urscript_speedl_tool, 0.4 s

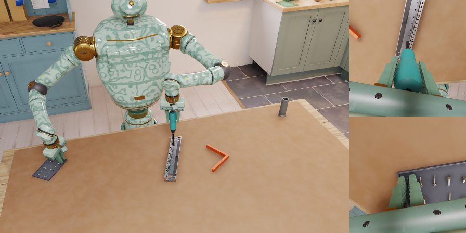R -581 1091 1123, 6 98 16, -34 17 -92, 8. L -22 917 1209, 0 100 0, -100 0 9, 37. Base. Camera 1108, -1 60 80, 100 1 0

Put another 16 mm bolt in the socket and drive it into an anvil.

speedl(in_tool([0.003, 0.002, 0.004, -0.34, -0.01, 0.00]), a=5) # right
rq_move(234) # right
speedl(in_tool([0.001, 0.001, 0.004, 0.00, 0.00, 0.00]), a=5) # left
rq_move(192) # left
set_base([0.000, 0.000, 0.000])
